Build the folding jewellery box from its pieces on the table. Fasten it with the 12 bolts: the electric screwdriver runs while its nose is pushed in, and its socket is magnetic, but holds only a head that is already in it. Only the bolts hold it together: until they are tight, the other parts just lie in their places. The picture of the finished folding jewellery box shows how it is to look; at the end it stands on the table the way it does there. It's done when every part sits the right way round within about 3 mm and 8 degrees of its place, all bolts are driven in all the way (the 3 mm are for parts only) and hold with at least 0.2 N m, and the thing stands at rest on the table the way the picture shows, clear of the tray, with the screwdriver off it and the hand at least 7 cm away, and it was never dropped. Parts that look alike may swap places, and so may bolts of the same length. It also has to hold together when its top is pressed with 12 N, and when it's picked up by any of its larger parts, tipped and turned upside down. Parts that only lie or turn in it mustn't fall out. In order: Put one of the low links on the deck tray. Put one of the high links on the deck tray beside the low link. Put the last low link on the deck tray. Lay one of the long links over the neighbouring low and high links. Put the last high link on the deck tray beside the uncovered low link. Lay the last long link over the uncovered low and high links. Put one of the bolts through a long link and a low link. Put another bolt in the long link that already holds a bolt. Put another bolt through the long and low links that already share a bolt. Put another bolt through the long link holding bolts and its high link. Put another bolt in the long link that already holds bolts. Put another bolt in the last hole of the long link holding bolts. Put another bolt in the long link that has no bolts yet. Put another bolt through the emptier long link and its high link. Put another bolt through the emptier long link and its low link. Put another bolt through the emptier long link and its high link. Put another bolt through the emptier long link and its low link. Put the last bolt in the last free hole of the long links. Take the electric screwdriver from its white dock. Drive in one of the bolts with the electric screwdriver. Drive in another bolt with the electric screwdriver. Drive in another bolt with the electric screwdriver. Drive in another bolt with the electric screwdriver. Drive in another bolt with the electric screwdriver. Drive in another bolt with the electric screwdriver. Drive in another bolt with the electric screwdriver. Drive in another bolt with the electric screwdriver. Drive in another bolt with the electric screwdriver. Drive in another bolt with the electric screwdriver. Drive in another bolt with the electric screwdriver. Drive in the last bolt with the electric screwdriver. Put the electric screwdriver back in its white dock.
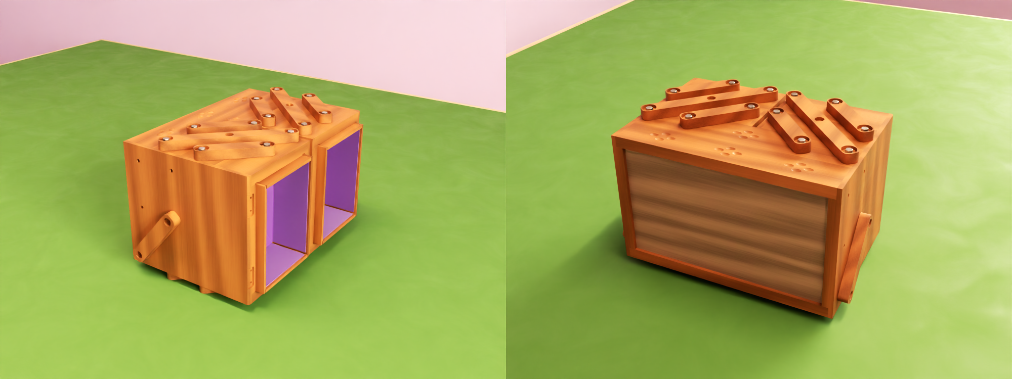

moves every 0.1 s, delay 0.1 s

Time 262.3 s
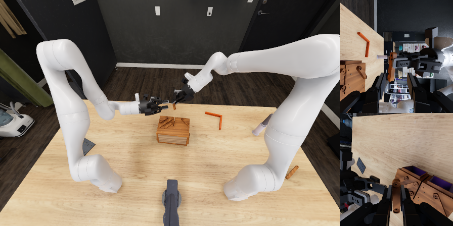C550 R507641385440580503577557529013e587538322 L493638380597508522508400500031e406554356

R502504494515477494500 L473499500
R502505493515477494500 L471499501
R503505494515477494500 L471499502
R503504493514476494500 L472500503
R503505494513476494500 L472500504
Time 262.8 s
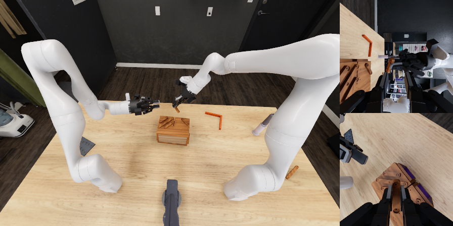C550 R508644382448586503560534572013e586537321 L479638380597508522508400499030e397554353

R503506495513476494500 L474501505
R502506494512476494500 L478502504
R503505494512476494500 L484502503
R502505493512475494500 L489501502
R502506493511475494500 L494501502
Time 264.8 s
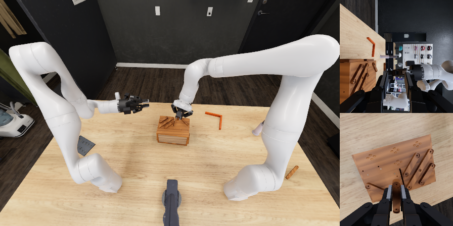C550 R514655368483599500405484527013e585541329 L466639382597507522508400499030e391555352

R503505494503473494500
R502505493503473494500
R502505493503473495500
R502506493502472495500
R502507494501472495500
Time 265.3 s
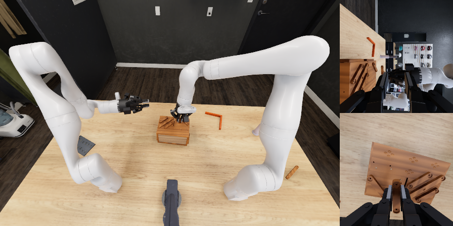C550 R515658365493600500403493476013e584544334 L466639383597507522508400499030e391555352

R502508493500473495500e493506510
R502511492500477495500
R503514492501485497500
R502516493500492499500
R501512497
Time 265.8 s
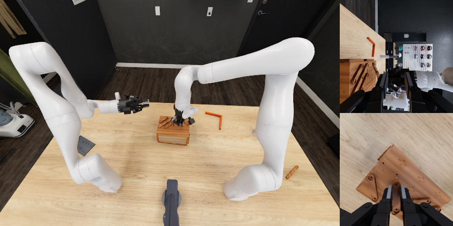C550 R517664361500600499420500441013e581547338 L466639382597507522508400499030e391555352

R500508499
R500503500
R500501500
hold
hold
hold
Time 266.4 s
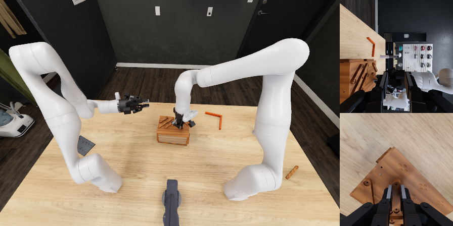C550 R517667360500600499420499440013e581547339 L466639383597507522508400499030e391555352

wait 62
R500501500
R499504500
R499506499
R500507499
R500505500
R500503501
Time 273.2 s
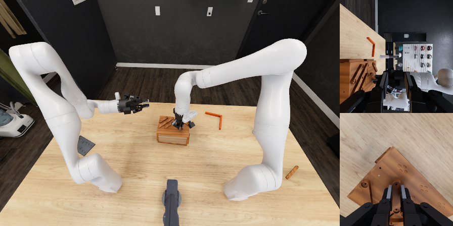C550 R516669360500600499420499440013e580548341 L466639383597507522508400499030e391555352

R500501501
R500501500
R500501500
R499501500
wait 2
R500501500
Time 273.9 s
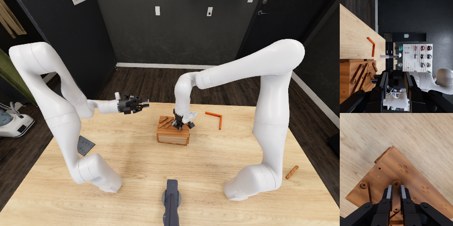C550 R516670360500600499420499440013e580549341 L466639383597507522508400499030e391555352

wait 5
R500501500500500499514
R500501500500500499506
hold
hold
hold
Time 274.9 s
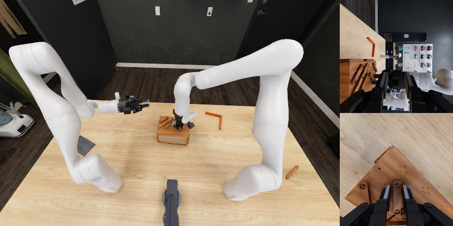C550 R516670360501600499420500440019e579549341 L466639383597507522508400499030e391555352

hold
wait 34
R500499500
R500493500
R503486501500500500511
R515482503500501500500
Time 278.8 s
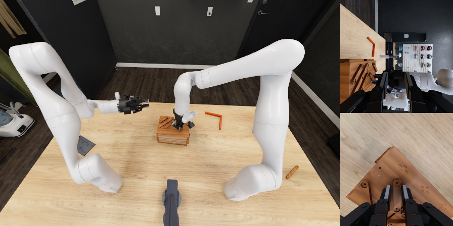C550 R517667361501600499420500440019e581548340 L466639382597507522508400499030e391555352

R530484505500502500500
R544491509500505500500
R551500511499508500500
R554505511499512500500
R553505509500515500500
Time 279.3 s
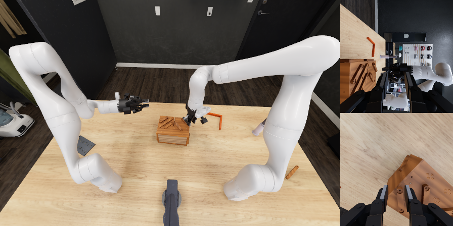C550 R539664365501600499414500449030e595542330 L466639382597507522508400499030e391555352

R554507507500517500500
R555508506500518500500
R556509502500518500500
R555508498500518500500
R555509496500517500500
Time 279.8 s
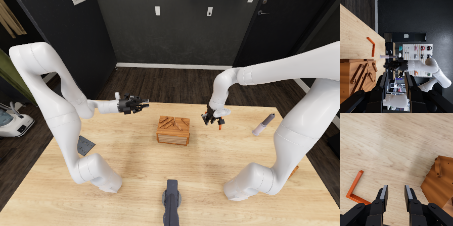C550 R568668367500600499402500480030e607539319 L466639382597507522508400499030e391555352

R555509495500517500500
R555508492500518499500
R555508490500518499500
R553509490501517500500
R553510490501517500500
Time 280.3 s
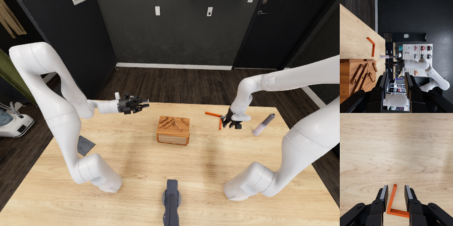C550 R597673363499600499401500512030e615538309 L466639382597507522508400499030e391555352

R552510489500518499500
R551509488500518499500
R551508486500518500500
R551507484500517500500
R552507482500517500500
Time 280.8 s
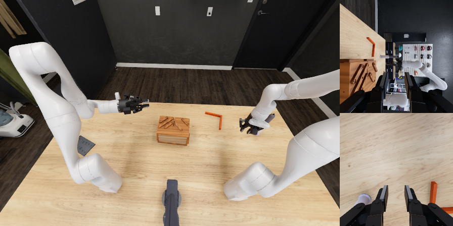C550 R624677356499600499410500543030e623539303 L466639382597507522508400499030e391555352

R551506480500518499500
R551506477500518499500
R549507475500517499500e512503489
R549509473500517500500
R549509475500517500500
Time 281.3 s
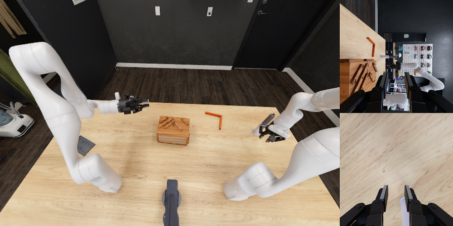C550 R650681343499600500428500569030e631541296 L466639383597507522508400499030e391555352

R549509473500516500500
R545508472500513499500
R541507472500509499500e522510477
R537505475500505499500e525513472
R529504480500503500500
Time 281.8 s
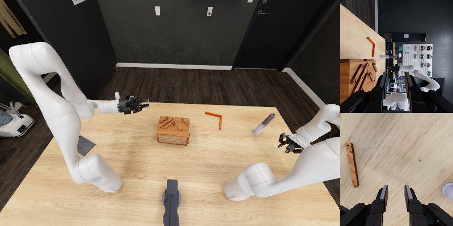C550 R674685329499600500444500583030e643547286 L466639382597507522508400499030e391555352

R519502487
R508501494
R503500499 L500500500
hold
R500500500
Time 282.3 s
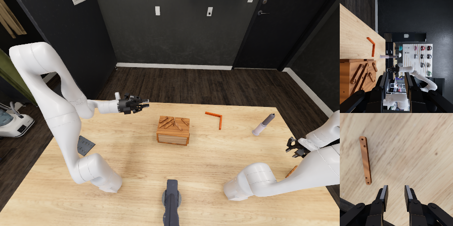C550 R679686325499600500445499584030e646548283 L466639383597507522508400499030e391555352

hold
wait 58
R501501498
R502504493e504502493
R505509484e509506485
R509515474e514511475
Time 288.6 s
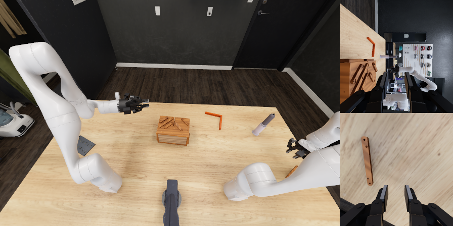C550 R680688322499600500445500583030e647550280 L466639383597507522508400499030e391555352

R512519468e516514470
R513523465500501500500e518517469
R512523471e517518473
R507523482
R503519494
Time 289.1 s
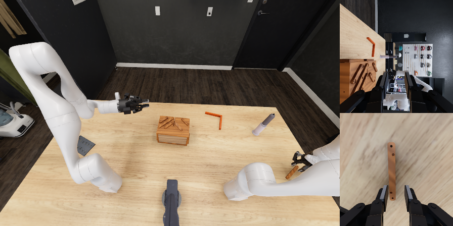C550 R685699307499600500446499584030e656558267 L466639383597507522508400499030e391555352

R501513498
R501507499
hold
hold
R500500500
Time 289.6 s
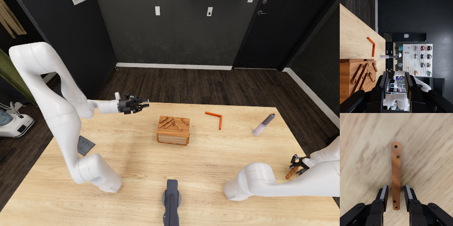C550 R686703307499600500446500584030e659560268 L466639383597507522508400499030e391555352

R500500500500500500470
hold
hold
hold
hold
hold
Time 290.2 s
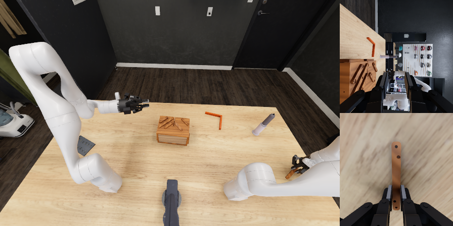C550 R686703307499600500446500584013e658560267 L466639383597507522508400499030e391555352

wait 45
R500497500 L502500502498500500500
R500492500 L505499506495500499500
R497483503 L508499508490500498500
R492473508 L508499509485500496500
R485467514500502502500 L507498508481500495500
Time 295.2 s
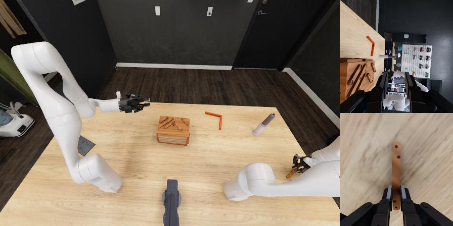C550 R685698308500600500446500584013e654556267 L469638385597508521506401510030e393555353

R480466519500505504500 L506498506479500495500
R475468524500508506500 L505498505478500495500
R472469528500511508500 L505499506478500496500
R468471529499514511500 L505500506479500496500
R466473529499516513500 L506500505479500496500
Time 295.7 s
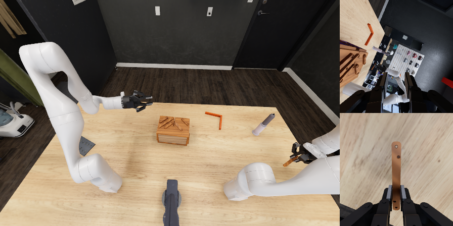C550 R672680319491600500458496591013e645548272 L472638389598507518498412548030e396556356

R465473529498517514500 L505500506479500496500
R465474530497518515500 L505499506479501496500
R465475531496518515500 L505500506479501496500
R464478530495518515500 L505499506479500496500
R462482528494517515500 L506499505479500497500
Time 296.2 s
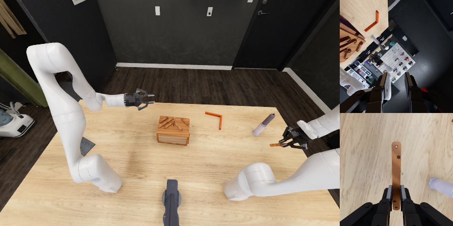C550 R654666335468595502490495599013e644547280 L474638392599506514492438578030e398558359

R459485525494517515500 L506499505480501497500
R457487524493517514500 L506500506480501497500
R457489526492516514500 L505500506479500497500
R456490526491515515500 L506499505479500497500
R457491524490515515500 L506499505479501497500
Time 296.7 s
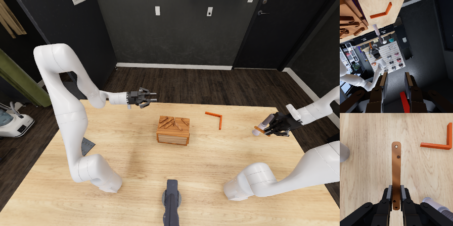C550 R632658349446584503520510598013e645549289 L477637395599505511491472596030e401559361

R456492523490515515500 L506499506479501497500
R454493523490515514500 L505499506479501498500
R453495522489514514500 L505498506479501498500
R454497520488513514500 L505498506479501498500
R455497520487513515500 L505499505479501498500
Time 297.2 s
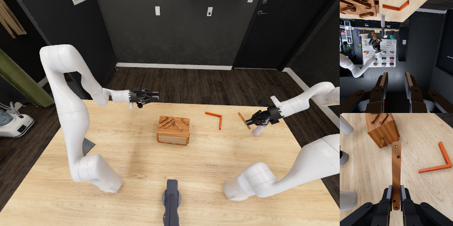C550 R608654361427569504538536585013e648552299 L480637398600504507492512599030e403561363

R455497521487512515500 L505499505479500498500
R454495522486511514500 L505499505479500498500
R453494520486510514500 L506499506479501498500
R452493520485510514500 L505499506479502499500
R453493519485509515500 L505499505479501499500
